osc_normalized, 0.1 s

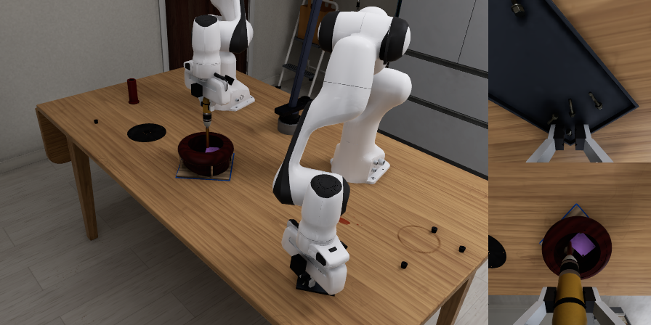R 407 -16 220, 1 0 -100, -1 100 0, 30. L 570 608 18, 6 -1 -100, 16 99 0, 12. Camera 1236 1090 859, -57 -63 -53, -75 66 3

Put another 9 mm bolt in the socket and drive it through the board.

[0.000, 0.000, 0.000, 0.000, 0.000, 0.000, 1.00, 0.000, 0.000, 0.000, 0.000, 0.000, 0.000, 0.71]
